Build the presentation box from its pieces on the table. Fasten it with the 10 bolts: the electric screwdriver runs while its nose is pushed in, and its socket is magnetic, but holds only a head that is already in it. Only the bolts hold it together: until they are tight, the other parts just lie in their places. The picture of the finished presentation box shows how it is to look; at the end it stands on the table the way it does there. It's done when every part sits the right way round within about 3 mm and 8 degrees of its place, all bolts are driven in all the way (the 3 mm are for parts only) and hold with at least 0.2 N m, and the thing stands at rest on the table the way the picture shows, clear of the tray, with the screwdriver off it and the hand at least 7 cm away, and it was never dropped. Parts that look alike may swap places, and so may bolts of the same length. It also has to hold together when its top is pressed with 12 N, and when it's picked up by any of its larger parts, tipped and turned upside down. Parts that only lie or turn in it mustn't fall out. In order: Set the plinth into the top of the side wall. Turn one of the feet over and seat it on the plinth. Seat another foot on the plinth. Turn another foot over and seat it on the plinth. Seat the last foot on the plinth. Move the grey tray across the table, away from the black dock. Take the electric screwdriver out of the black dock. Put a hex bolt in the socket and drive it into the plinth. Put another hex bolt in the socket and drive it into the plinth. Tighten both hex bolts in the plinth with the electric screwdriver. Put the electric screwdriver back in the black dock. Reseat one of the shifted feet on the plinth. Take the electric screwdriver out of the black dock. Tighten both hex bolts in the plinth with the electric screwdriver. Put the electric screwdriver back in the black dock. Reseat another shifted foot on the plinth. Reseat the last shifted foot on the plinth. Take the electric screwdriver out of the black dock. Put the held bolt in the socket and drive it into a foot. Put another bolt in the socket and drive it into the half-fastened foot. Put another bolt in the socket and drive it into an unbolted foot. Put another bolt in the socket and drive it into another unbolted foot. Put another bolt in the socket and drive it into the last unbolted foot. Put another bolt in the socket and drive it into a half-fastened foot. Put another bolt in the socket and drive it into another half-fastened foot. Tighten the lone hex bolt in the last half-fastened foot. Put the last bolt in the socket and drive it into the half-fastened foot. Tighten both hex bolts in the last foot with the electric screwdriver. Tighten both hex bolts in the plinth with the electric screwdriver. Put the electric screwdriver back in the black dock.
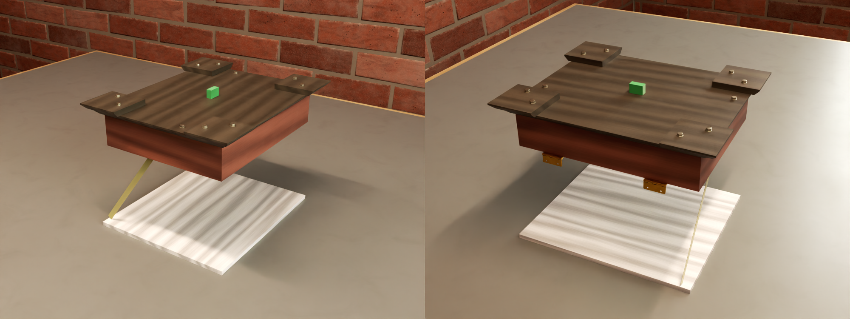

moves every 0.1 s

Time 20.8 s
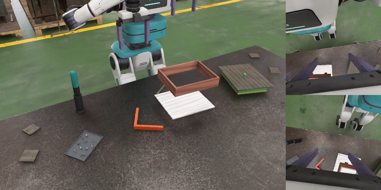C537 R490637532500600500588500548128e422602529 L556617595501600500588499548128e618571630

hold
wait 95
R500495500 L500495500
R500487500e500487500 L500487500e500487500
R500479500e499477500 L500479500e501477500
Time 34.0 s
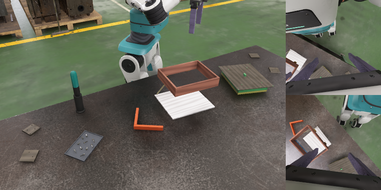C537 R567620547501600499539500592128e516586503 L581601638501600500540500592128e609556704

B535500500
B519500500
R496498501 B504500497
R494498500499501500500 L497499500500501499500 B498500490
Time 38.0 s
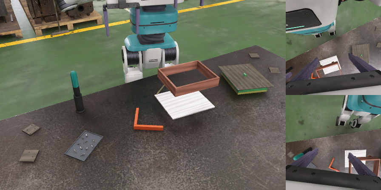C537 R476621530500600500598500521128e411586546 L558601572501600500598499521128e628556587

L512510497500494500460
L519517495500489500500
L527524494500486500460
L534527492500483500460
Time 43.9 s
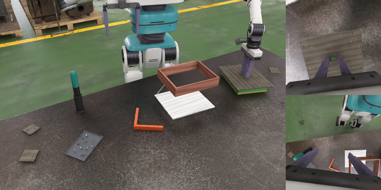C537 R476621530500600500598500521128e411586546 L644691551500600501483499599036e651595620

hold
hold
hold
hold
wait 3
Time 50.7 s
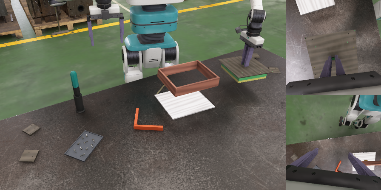C537 R456632526500600500598500521128e394586563 L637671548500600501470500595014e651590620

R470513495 L477464493500488500500
R477511495 L477464494500487501500
R484508496 L477463494500487501500
R490505498 L476464493500488500500e496487487
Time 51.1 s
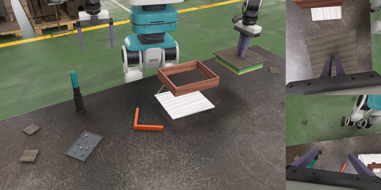C537 R446637524500600500598500521128e389587571 L627655545500600501452499588014e650587616

R495503499 L474466491500487500500
R498501500 L472469491500486500500
L470475490500485500500
L468481490500484500500
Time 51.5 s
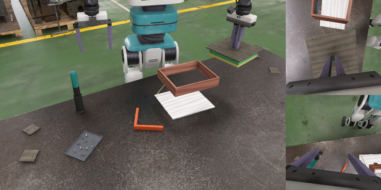C537 R444637524500600500598500521128e389588572 L615642541501600501434500575014e647582608

L466487489500483500500
L463493489500482500500
L462497488499481501500e486493475
Re499496502 L463499487499481501500
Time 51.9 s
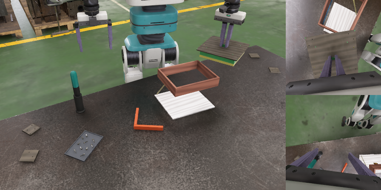C537 R444638524499600500598501521128e389588572 L599639536500600501416500554014e642579597

L463499487500481500500
L462498487500480500500
L462498488500480500500
L463497488499481500500
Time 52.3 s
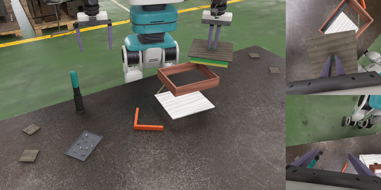C537 R444638524499600500598501521128e389587572 L582639530501600501403500526014e633576584

L463497489499481501500
L463497489499480501500
L463498489500480500500
L462498488500481500500
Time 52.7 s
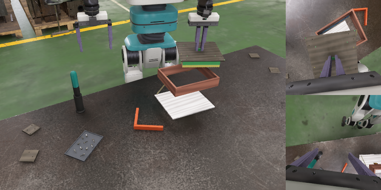C537 R444638524499600500598501521128e389587572 L566639525500600501400501495014e622575574

L464498488500482500500
L468499489499483500500
L474500491499486500500
L480499492500489501500
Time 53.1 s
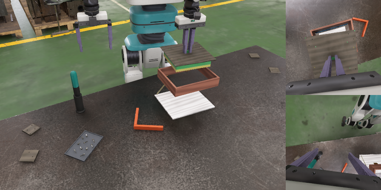C537 R444638524499600500598501521128e389587572 L552639520501600501405501470014e610574566

L486499494500493501500
L492499496499496500500
L496499498499498500500
hold
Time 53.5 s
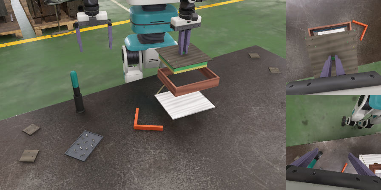C537 R444638524500600500598500521128e389587572 L547640518500600501408501462014e606574564

hold
hold
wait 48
L500499499
L502500496
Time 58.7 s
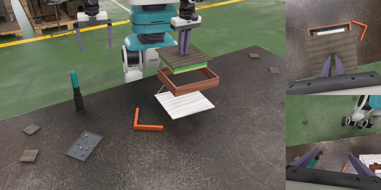C537 R444638524500600500598500521128e389587572 L548640518500600500407500462014e606574564

L504501491501500500500
L507501487502499501500
L507502484
L507502482501500500500
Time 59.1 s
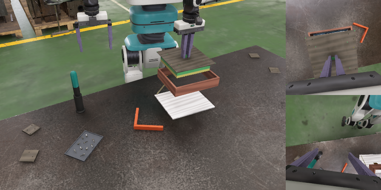C537 R444638524499600500598500521128e389587572 L550642512499600503408500462014e604576563

L507502482501500500500
L508502483501499501500
L507504487501499501500
L505505491
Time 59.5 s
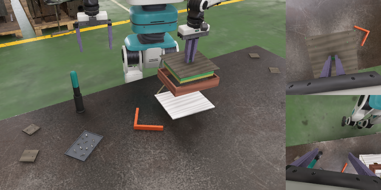C537 R444638524499600500598500521128e389587572 L553644505498600505408500461014e600578562

L502505495
L500505498
L500504498
L501501497
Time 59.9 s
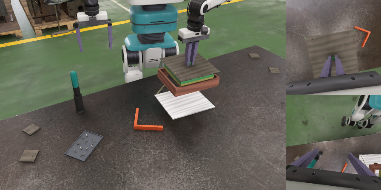C537 R444638524500600500598500521128e389587572 L554647504498600505408500461014e599580561

L501499497
L500500498
L500502499499500499500
L500502500498500499500
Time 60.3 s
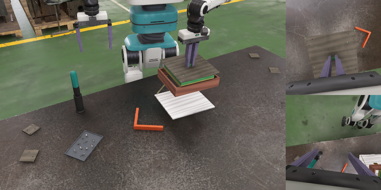C537 R444638524500600500598500521128e389587572 L554648503499600504408501461014e599580561

L500502500497500499500
L500502500
L499501500499500499500
L499501500
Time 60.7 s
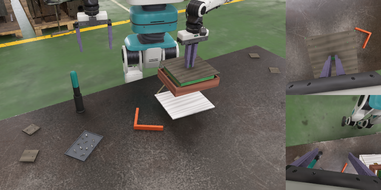C537 R444638524500600500598500521128e389587572 L554649503500600502408501461014e600580561

hold
hold
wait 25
L500500500
L500502500499500500500
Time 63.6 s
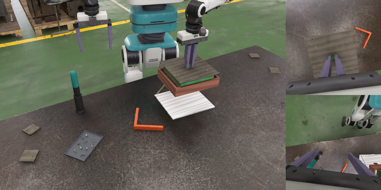C537 R444638524500600500598500521128e389587572 L553649503500600502408501461014e600580561

L500505501
L501506501499500500500
L501507500
L501507500
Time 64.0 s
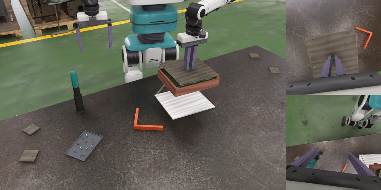C537 R444638524500600500598500521128e389587572 L554653504500600501408500461014e601582561

L500507500
L499505499
L499502499
L500500499
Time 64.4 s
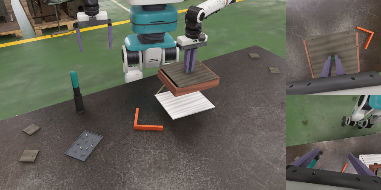C537 R444638524500600500598500521128e389587572 L554655504500600501408500461014e601583561

hold
hold
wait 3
L500500500499500499520
hold
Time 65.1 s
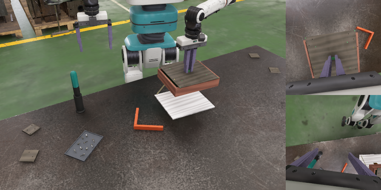C537 R444638524500600500598500521128e389587572 L553656504500600500408500461016e601583561

hold
hold
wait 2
L500501500
hold
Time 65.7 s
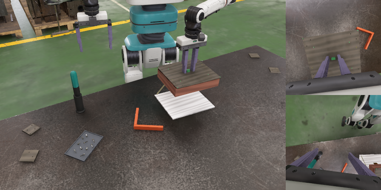C537 R444638524500600500598500521128e389587572 L554656503501600500408500461034e601583561

L500501501
L500502501
hold
hold
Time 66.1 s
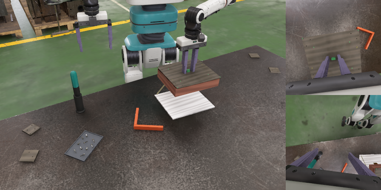C537 R444638524500600500598500521128e389587572 L554656504501600500408501461034e601584561

L499498500500500501500
L499494500
L500488500
L500484500
